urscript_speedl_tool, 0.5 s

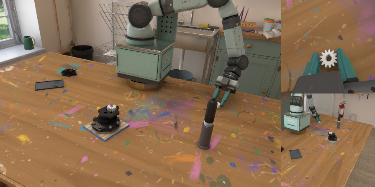R 384 513 904, -46 72 -52, -74 1 67, 36. Camera 545, 2 47 88, 100 -3 0

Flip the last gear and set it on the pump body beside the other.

speedl(in_tool([0.088, -0.058, -0.002, 0.04, -0.50, 0.10]), a=5)
rq_move(185)
